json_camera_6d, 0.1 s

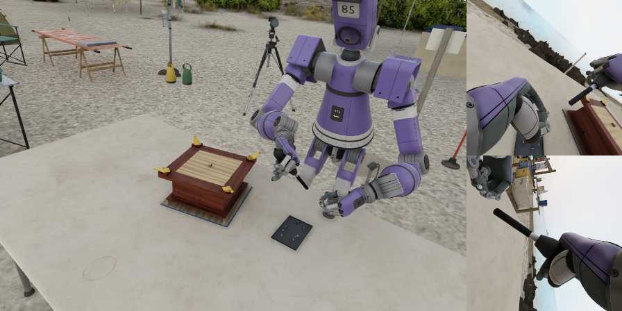R 129 74 943, -59 78 -21, 51 16 -85, 0, tips 12 50 118, 20 32 117, 6 41 73, -10 38 71. L 289 149 1023, -80 3 59, 48 -56 68, 0, tips 18 -39 106, 19 -52 108, 7 -44 68, -10 -41 61. Base. Camera 763, 7 -87 -49
{"right": {"position": [0.129, 0.074, 0.943], "rotation": [0.625, 0.609, 0.488, 0.508, 0.157, -0.847], "gripper": 0.000, "thumb": [0.012, 0.050, 0.118], "index": [0.020, 0.032, 0.117], "middle": [0.006, 0.041, 0.073], "ring": [-0.010, 0.038, 0.071]}, "left": {"position": [0.289, 0.149, 1.023], "rotation": [-0.352, -0.830, -0.432, 0.480, -0.557, 0.678], "gripper": 0.000, "thumb": [0.018, -0.039, 0.106], "index": [0.019, -0.052, 0.108], "middle": [0.007, -0.044, 0.068], "ring": [-0.010, -0.041, 0.061]}, "base": [0.000, 0.000, 0.000]}

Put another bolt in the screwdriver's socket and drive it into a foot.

{"right": {"position": [0.140, 0.085, 0.946], "rotation": [0.664, 0.576, 0.476, 0.506, 0.122, -0.854], "gripper": 0.000, "thumb": [0.029, 0.070, 0.106], "index": [0.022, 0.022, 0.110], "middle": [0.006, 0.042, 0.070], "ring": [-0.010, 0.039, 0.065]}, "left": {"position": [0.275, 0.137, 1.020], "rotation": [-0.351, -0.820, -0.451, 0.474, -0.572, 0.670], "gripper": 0.000, "thumb": [0.018, -0.041, 0.106], "index": [0.019, -0.049, 0.106], "middle": [0.007, -0.044, 0.068], "ring": [-0.010, -0.041, 0.061]}, "base": [0.000, 0.000, 0.000]}
